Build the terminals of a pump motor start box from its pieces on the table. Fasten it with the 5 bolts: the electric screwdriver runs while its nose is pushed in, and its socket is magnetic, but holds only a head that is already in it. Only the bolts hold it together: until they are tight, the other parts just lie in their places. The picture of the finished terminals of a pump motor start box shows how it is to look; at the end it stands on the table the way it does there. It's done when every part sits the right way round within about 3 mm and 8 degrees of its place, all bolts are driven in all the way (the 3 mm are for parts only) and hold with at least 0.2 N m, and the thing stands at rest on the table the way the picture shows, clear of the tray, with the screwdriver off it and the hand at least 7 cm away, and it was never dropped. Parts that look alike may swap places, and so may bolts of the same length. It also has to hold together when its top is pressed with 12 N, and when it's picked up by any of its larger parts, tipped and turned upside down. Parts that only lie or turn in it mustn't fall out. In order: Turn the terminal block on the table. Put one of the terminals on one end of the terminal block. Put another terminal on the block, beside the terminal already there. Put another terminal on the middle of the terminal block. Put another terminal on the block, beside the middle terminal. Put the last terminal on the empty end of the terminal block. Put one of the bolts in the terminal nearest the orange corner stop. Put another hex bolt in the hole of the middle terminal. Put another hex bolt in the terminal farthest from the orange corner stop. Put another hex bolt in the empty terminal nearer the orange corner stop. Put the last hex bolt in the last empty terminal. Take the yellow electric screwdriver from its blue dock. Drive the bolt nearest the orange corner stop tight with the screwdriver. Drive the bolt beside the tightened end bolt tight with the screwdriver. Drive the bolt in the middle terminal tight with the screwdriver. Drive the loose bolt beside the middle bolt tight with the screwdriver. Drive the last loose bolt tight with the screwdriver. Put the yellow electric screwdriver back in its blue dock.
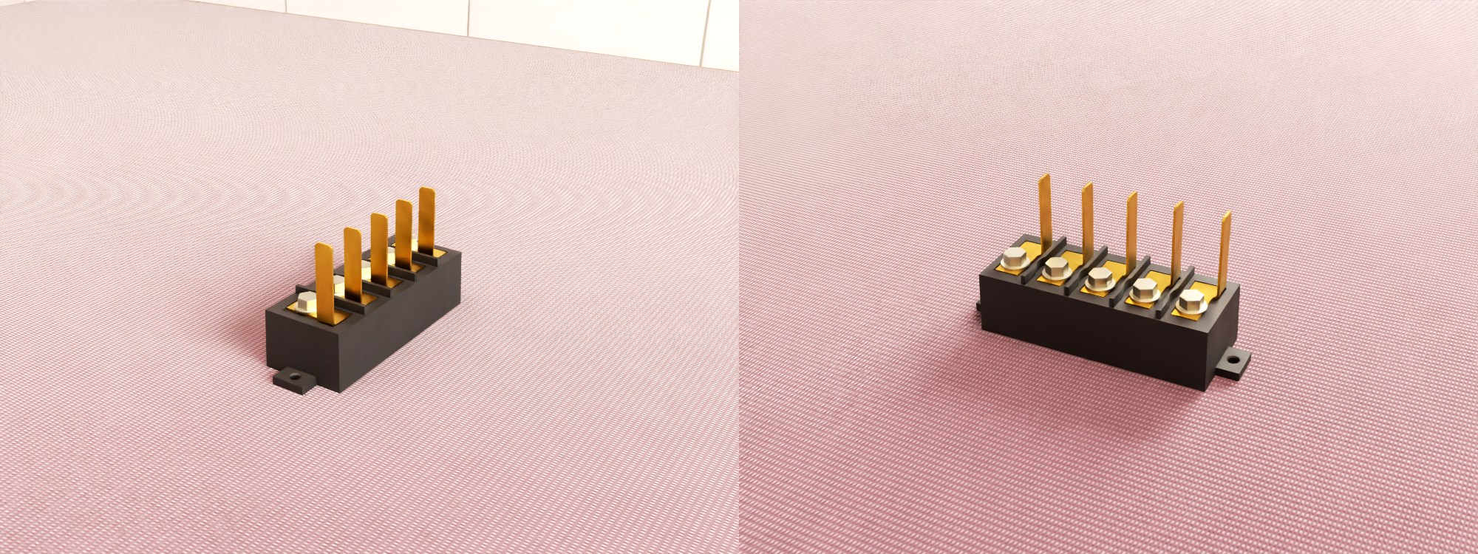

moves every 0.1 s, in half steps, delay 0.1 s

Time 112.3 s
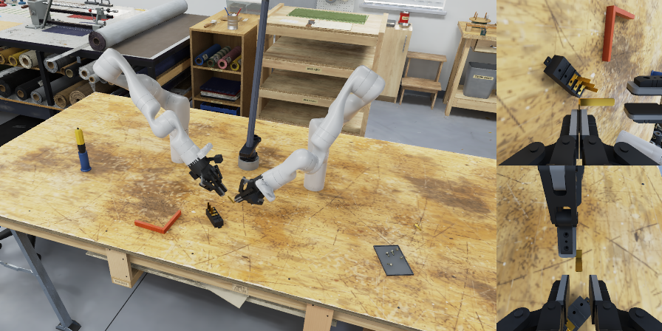C532 R481732574564574478467500406019e376635634 L496740573430567524436426522001e596625574

R510510497
R515514495500500498500
R517516496
R513514495
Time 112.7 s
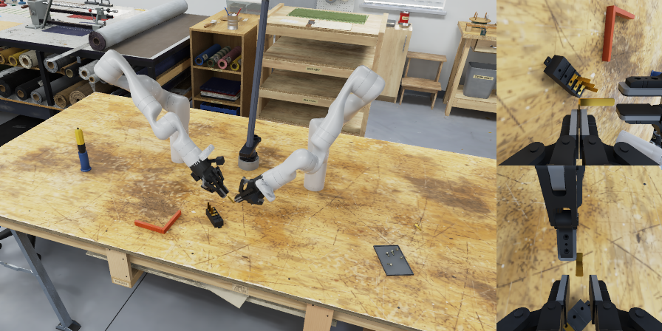C532 R483734573564574478467500405019e377636631 L496740573430567524436426522001e596625574

R508510497
R502504496
hold
R502500500
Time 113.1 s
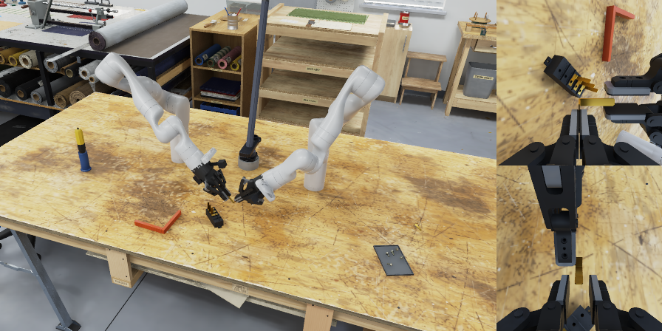C532 R485736572564573478467500405019e378637630 L496740573430567524436426522001e596624574

hold
R500500500502500500481
hold
hold
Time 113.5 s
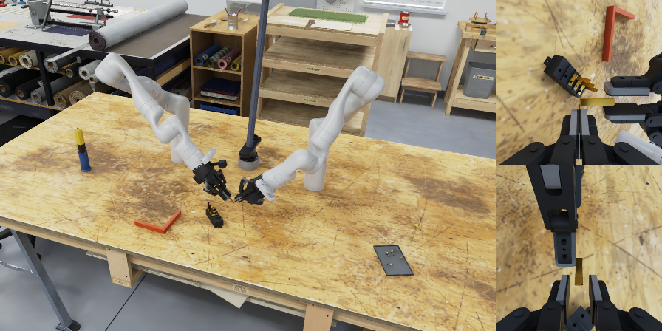C532 R485736572564574479467501405007e378637629 L496740573430567524436426522001e596625574

L500500502
hold
hold
R500500500
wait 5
L500500500500500500514
L500500500500500500507
hold
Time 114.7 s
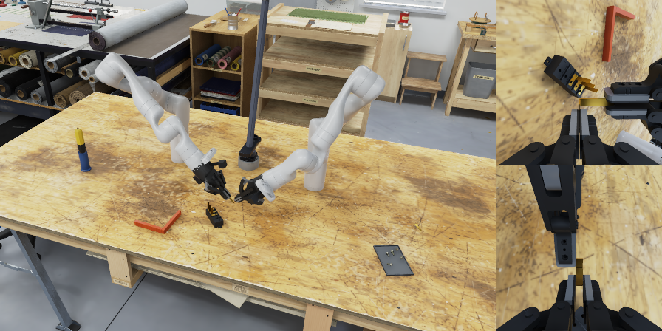C532 R485736573564574479467501405006e378637629 L496740573430567524436426522006e596625574

hold
hold
L502498498
L506494497
R500500500500502500500 L517484492
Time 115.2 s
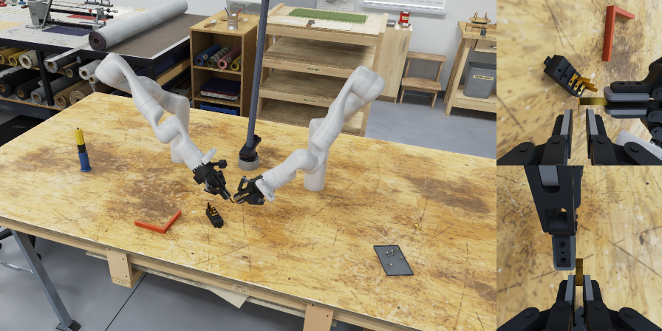C532 R485736573564574479467501405006e378637629 L496739573430567524436426522013e597624575

R498502502502504502500 L527476489
R494504503509508507500 L539472488498502500500
R489506505519516514500 L549476493498502498500
R481510506528526523500 L563486494496504496500
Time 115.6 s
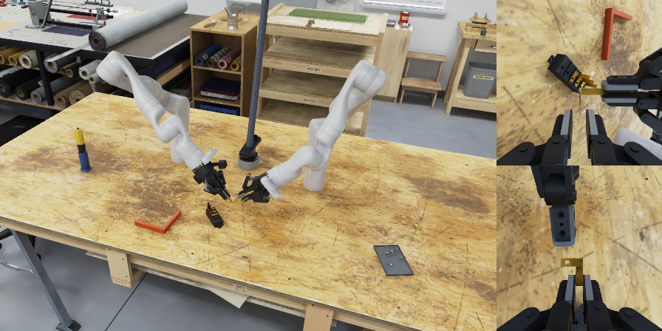C532 R484737573561577479463504407006e384632630 L503734571430568524436426523013e600619582

R479512510533532532500 L568496499496506496500
R477512510533536534500 L570504501495506493500
R477512512529538533500 L570508503493506493500
R475514511527538533500 L570512503495506493500
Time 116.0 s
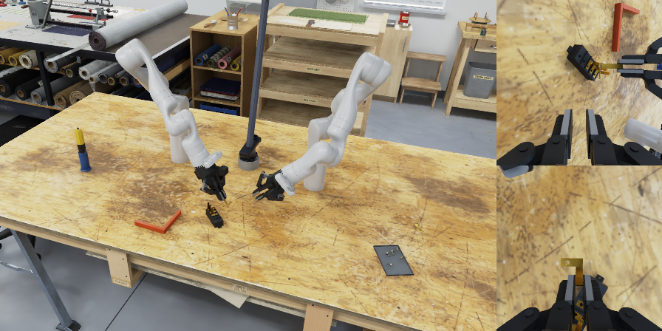C532 R479740575540591487440515421006e406621633 L517734570434571523434430528013e605615588

R477514512523538535500e616476508 L574514504495506493500
R477516510521538534500e626484509 L576514506493508493500
R481516510517536534500 L580516504493508491500
R481522508513532529500 L590518503493510491500
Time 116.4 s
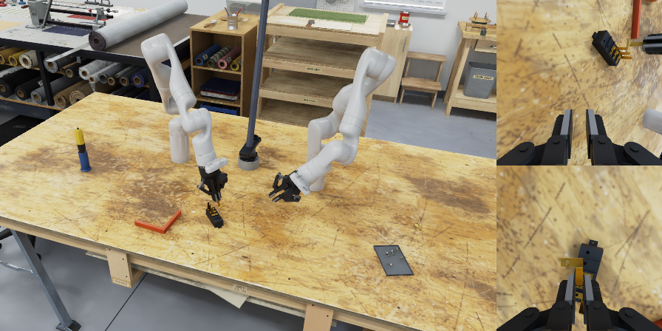C532 R474743577515599496418510444006e429618634 L533736571438575522433435534013e610614594

R487534507510524523500 L600520504493510491500
R494542501505514515500 L604520505491510489500
R500542500 L600520506491510489500
R500536498500500502500 L600518506493510489500
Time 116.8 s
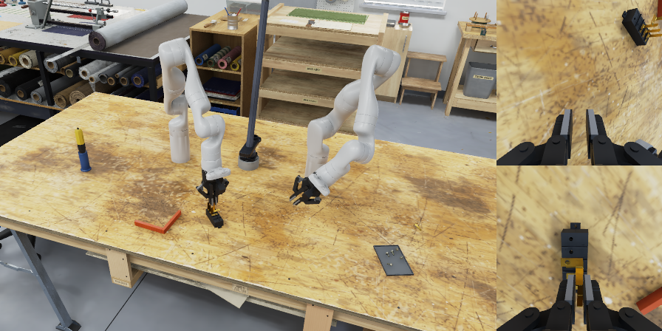C532 R472750578501600500410501457006e438622630 L554740572445581521431442543013e615612599

R498526500 L602518507493510489500
R498514500 L604518505493512489500
R500508502 L604518507493512489500
L602518505493512489500
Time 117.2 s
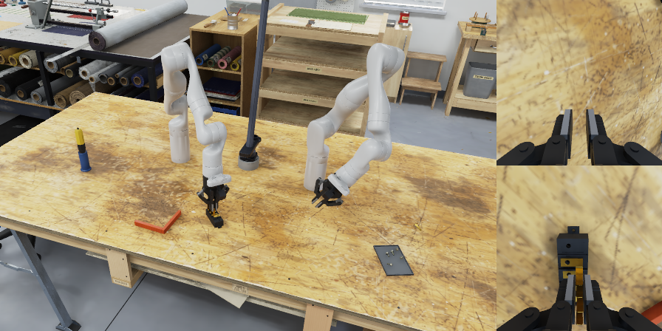C532 R472754578501600501410501457006e438624628 L576744573452585520431449551013e620612604

R500500500 L602518505493510489500
L602518503493510489500
L602518505493512489500
L602518503493512489500
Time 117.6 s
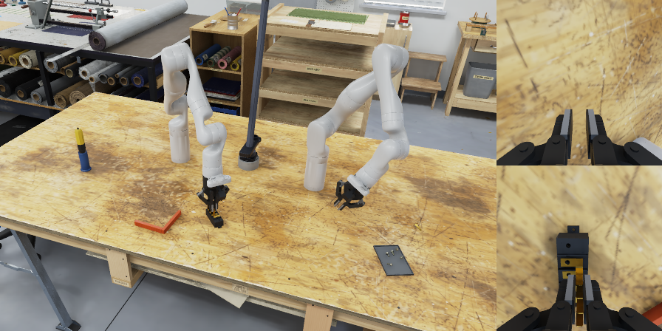C532 R472755578501600500410501457006e438624628 L598748575460590519432457559013e626613607

L602518503495512489500
L602518503495512489500
L602518505495512489500
L604518505495512489500
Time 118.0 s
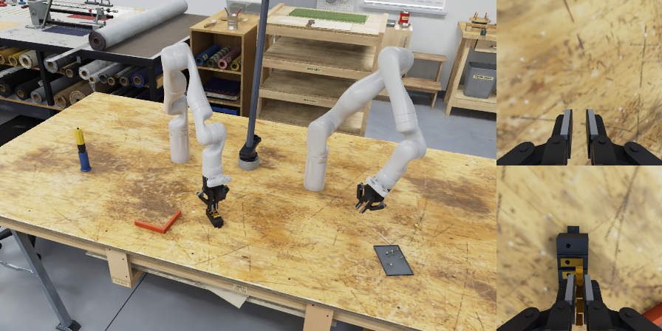C532 R472755578501600500410501457006e438624628 L620751575468593518435464567013e632616608

L602518505495512487500
L602520507495510487500
L600520504493510489500
L600520504495512489500
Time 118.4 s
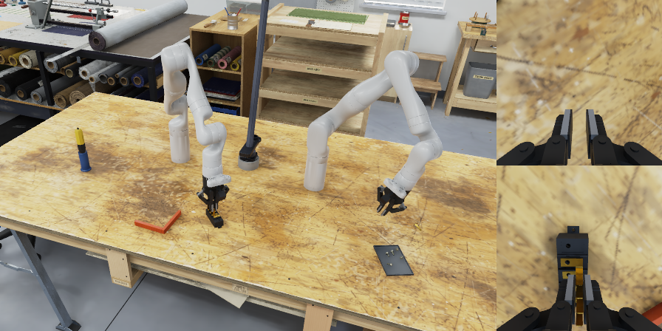C532 R472755578501600500410501457006e438624628 L642755576477596517438472573013e638620610

L600518504495512489500
L602518503495512489500
L600518502497512490500
L588516503497510490500e531524507
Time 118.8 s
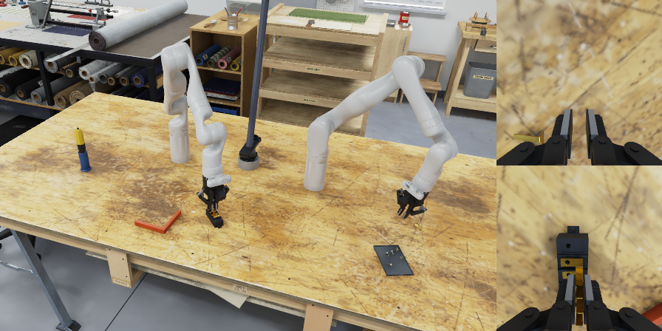C532 R472755578501600500410501457006e438624628 L663759577485598515443479579013e646625610

L570512505497508490500
L546506505
L522504500
L510502501500502498500
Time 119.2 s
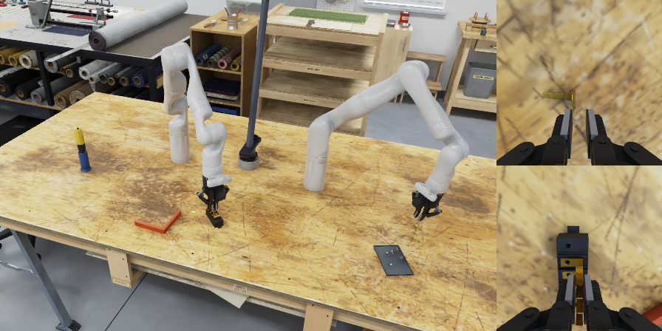C532 R472755578501600500410501457006e438624628 L676761578490599514446483582013e650628612

hold
hold
hold
hold
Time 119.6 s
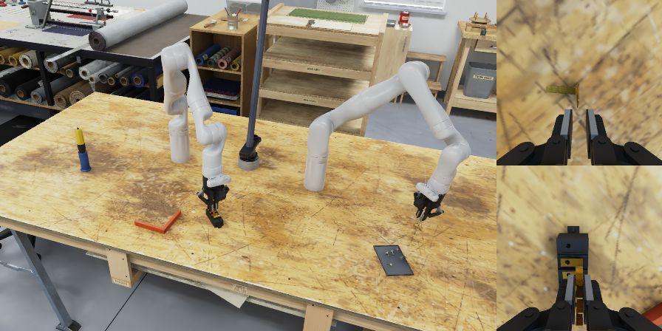C532 R472755578501600501410501457006e438624628 L677762578491599514447483583013e650628612

hold
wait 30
R500502500500500502500 L500502500
R500502500502500504500 L500508500
R500504500501500508500 L498518500
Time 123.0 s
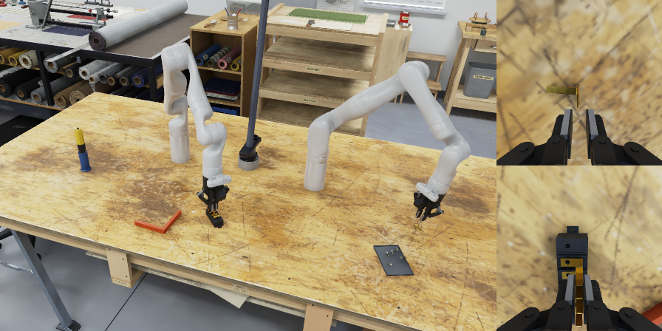C532 R472755578499600501410500457006e439624628 L677762578491599514447483583013e650628611

R500506500503500510500 L496526502
R504508502 L496524502
R502506500502500504500 L496520502
R502504498500500502500 L498514500
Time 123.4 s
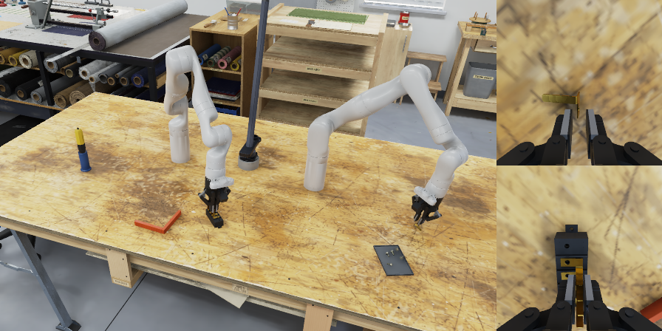C532 R472756578494600502410496457006e443626627 L676767578491599514447483583013e651631610

L498508500
R502504500 L500502500
R502504500500500498500
R502504500499500494500
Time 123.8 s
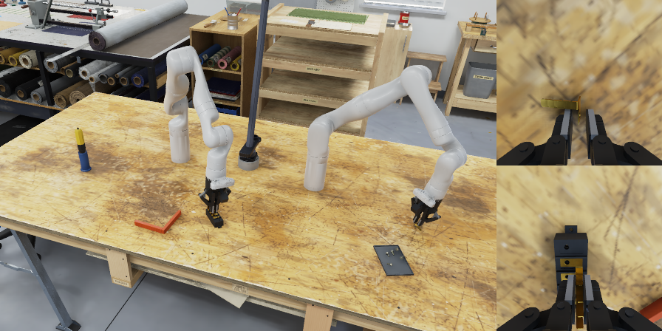C532 R473756578494600502410496457006e443626627 L676768578491599514447483583013e652631610

R500504500499500492500
R500504500499500492500
R500504500499500494500
hold
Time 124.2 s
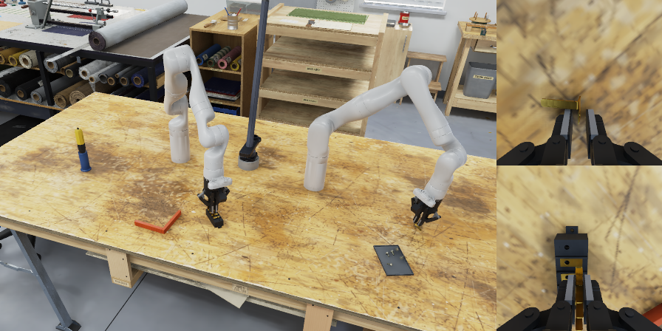C532 R472756578499600501410500457006e440625627 L676768578491599514447483583013e652631610

R500504500500500498500
hold
L500500500500500500487
hold
hold
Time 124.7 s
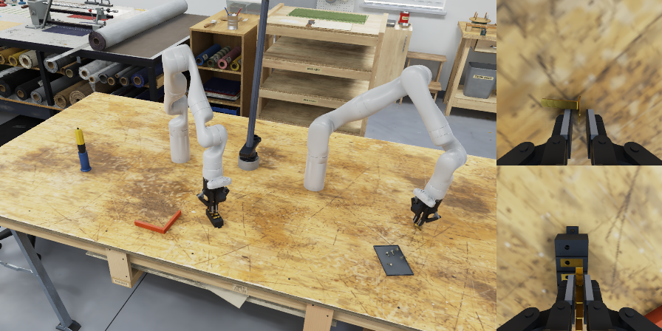C532 R472756578500600501410500457006e439625627 L676768578491599514447483583013e652631610

hold
hold
hold
hold
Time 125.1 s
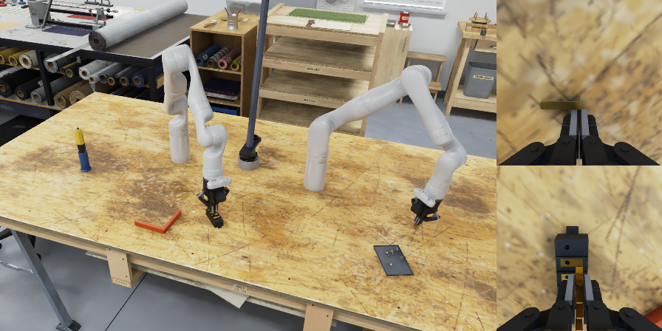C532 R472756578500600501410500457006e439625627 L676768578491599514447483583001e652631610

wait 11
R500504500500500498515
R500504500500500498508
hold
R500502500
hold
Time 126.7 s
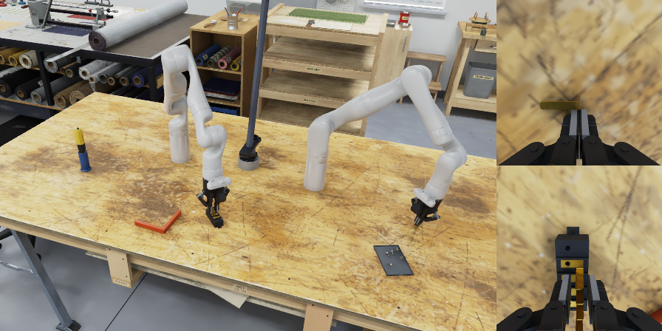C532 R472757578500600502410501457015e439625627 L676768578491599514447483583001e652631610

R500496500 L500498500
R500494500 L500494500
R500486500 L500480500
R500478500 L496468500500496500500
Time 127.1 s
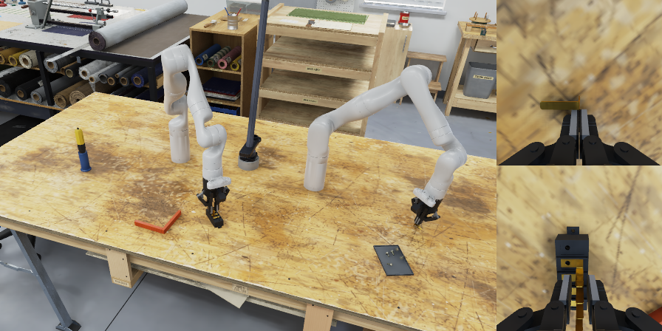C532 R472756578500600501410501457015e438625627 L676767578491599514447483583001e651630610

R500468500 L482464498500486500500
R500464502500504500500 L462468498502476502500
R502462500498514496500 L436474497504464502500
R504466500497526492500 L418482496506452505500
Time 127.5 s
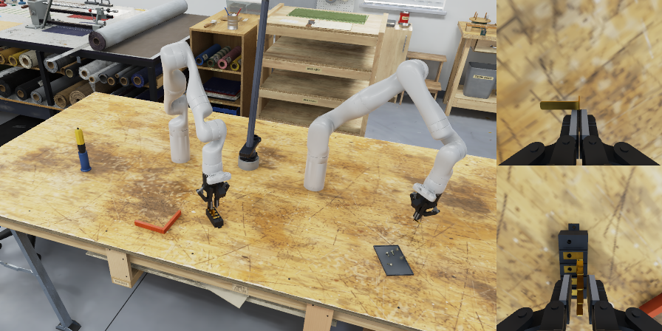C532 R472749578501600501409501459015e437621631 L670760578489598513436482575001e645624611

R504468498497544486500 L406486496508442505500e446470476
R508470501498560480504 L402486496510438505500e429466463
R508470499500568476500 L400488496510440505500e426470460
R510470501503568472500 L404490496510442505500
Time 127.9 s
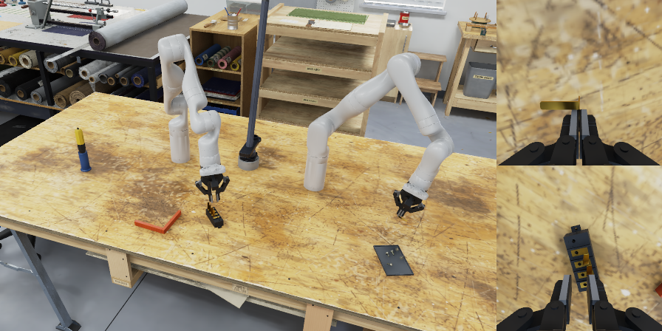C532 R474742578512599497401512493015e433616638 L650757577480597512412477541001e632618604

R510472501505568472500 L406490496512442505500
R508474501509566471500 L406486496514442505500
R510474501511564471500 L406486496514444505500
R506474503515564469500 L408486498514444505500
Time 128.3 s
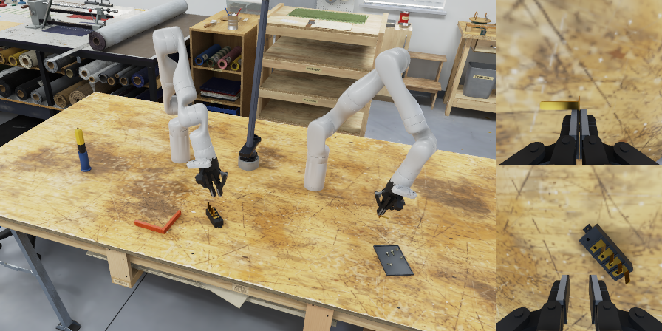C532 R476737579529595491414530541019e427611644 L630755577472595511404472498001e621614602

R510474503517564468500 L410488499515444508500
R506476501519562468500 L412490497517446508500
R510474501519558468500 L410490495517448508500
R508476501523556468500 L408492495519448506500
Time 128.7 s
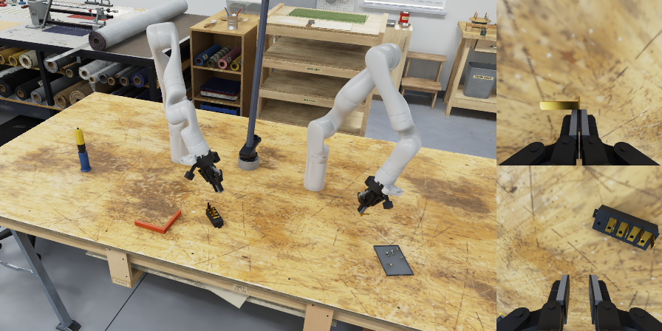C532 R478731579545588485451538578019e421609648 L611752576464593509415471457001e613611601

R510478503526554466500 L410490493519448506500
R510478499526550466500 L408488495521450508500
R512482499525544468500 L408488496521450508500
R512492497523536474500 L408490496521448508500
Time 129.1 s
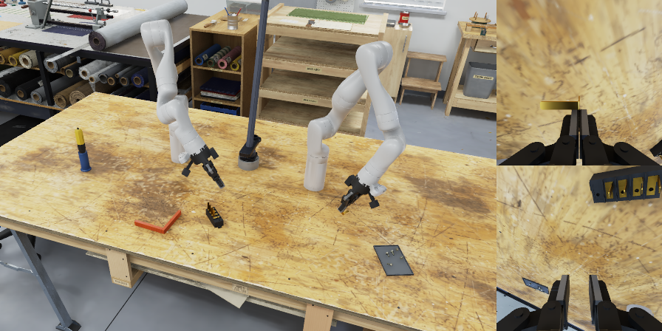C532 R480726579558579480494529596019e416609649 L591750575457590508439477424001e605609600

R517504496516524482500 L410492497523448508500
R519512494509516489500 L410492499525448509500
R517518496505508494500 L410490497527450509500
R518516498 L410488495527452509500
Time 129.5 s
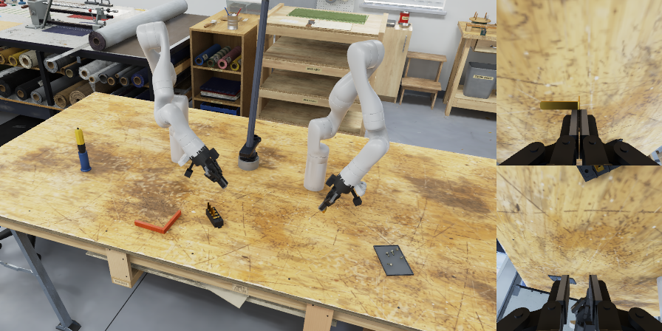C532 R483727578563574478514518598019e414611646 L571749574449586506474491404001e597608599

R512512497 L410488495527452511500
L410488495527452511500
L410488495529454511500
L408488495529456509500
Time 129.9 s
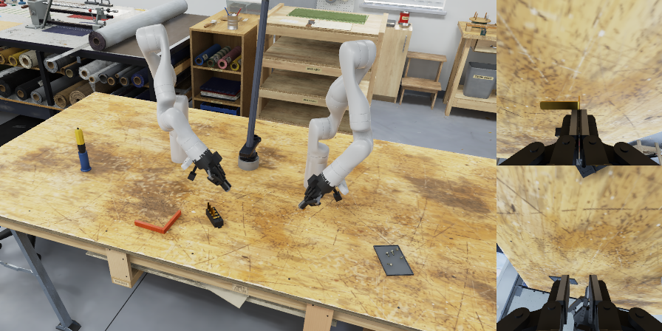C532 R485730578564574478513517598019e415612644 L552746573442581504509511401001e590608597

L408490495531456509500
L408490495533454511500
L408488493533456511500
L408488493533456511500
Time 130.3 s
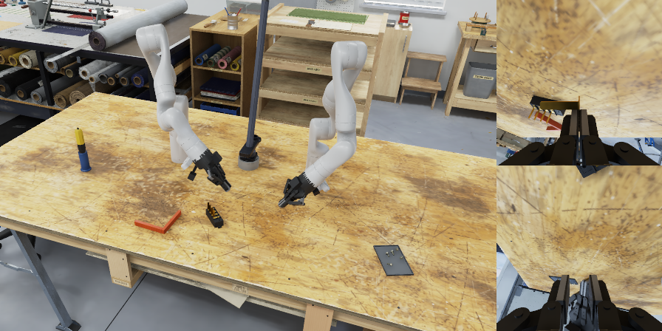C532 R485729578564574478513518598019e415612644 L533744572435576503539535415001e582608595

L408488493535456512500
L406488494537456512500
L404488496539456512500
L406488498539458512500
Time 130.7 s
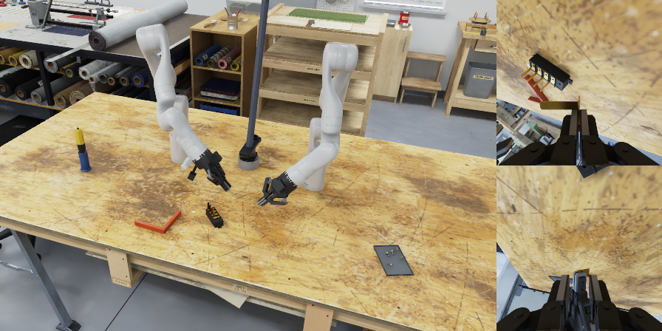C532 R485729578564574478513518598019e415612644 L513741571429571501558559444001e574610593

L414490497535462512500
L434492495527472511500
L460496498517484508500
L482498496510492505500
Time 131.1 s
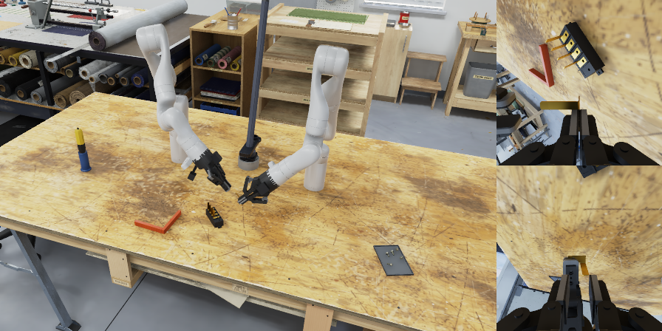C532 R485729578564574478513518598019e415612644 L497740570425566499564573475001e569612590

L492498499
hold
hold
hold
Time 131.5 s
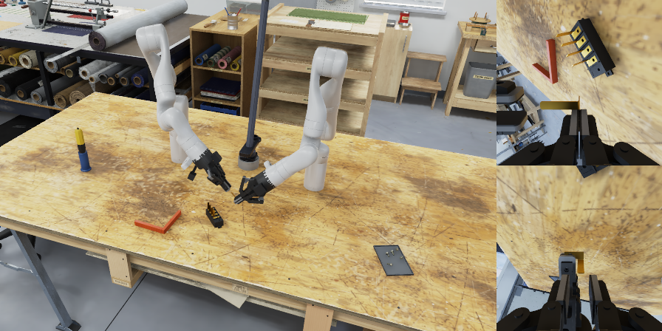C532 R485729578564574478513518598019e414612644 L495740570424565499563574478001e569612589

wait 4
R502502500
hold
R508506501
R514510499
R518516500502500502500
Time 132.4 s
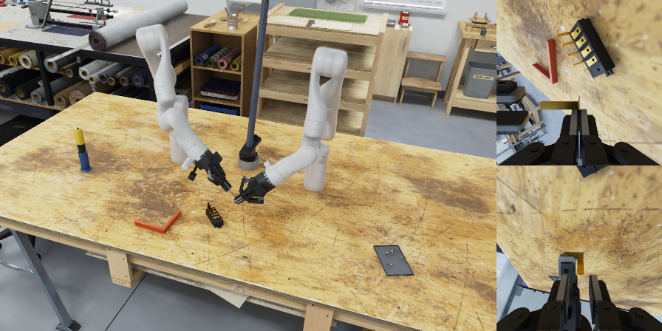C532 R486730578564574478513518598019e415612643 L495740570424565499563574478001e569612589

R514516497
R510514497
R504510496
R504504498
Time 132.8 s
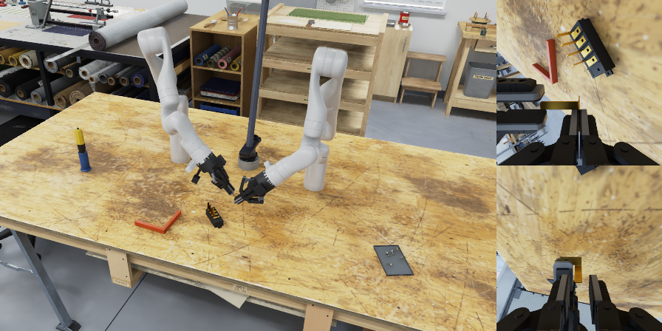C532 R489733577563575478513517598019e416614640 L495740570424565499563574478001e569612589

hold
hold
R500500500500502500481
hold
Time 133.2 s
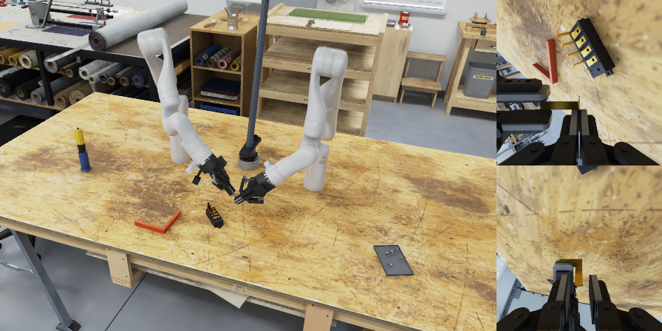C532 R489734577563575478514517598019e416614640 L495740570424565499563574478001e569612589

hold
hold
hold
L500500498
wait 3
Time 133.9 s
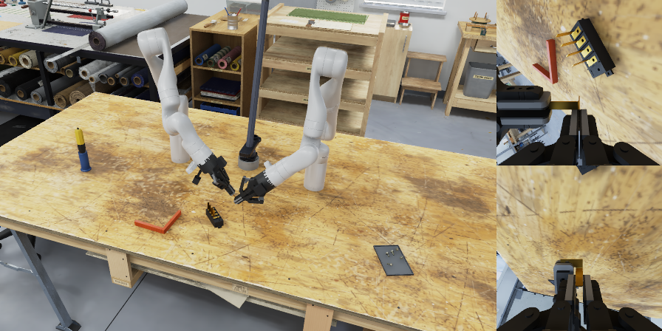C532 R489734577563575478514517597006e416614640 L495740570424565500563574478001e569612589

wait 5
L500500500500498500514
L500500500500498500507
hold
hold
L500498500
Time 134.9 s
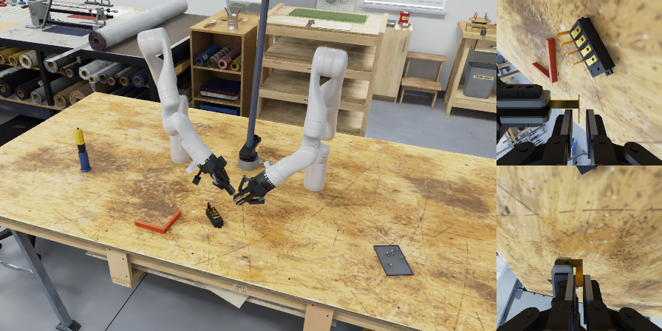C532 R489734577563575478514517598006e416614640 L495740570424565499563574478013e569612589

L502496500
L508492499
R500500498498498500500 L518486500
R498500498498496502500 L530478499498502498500
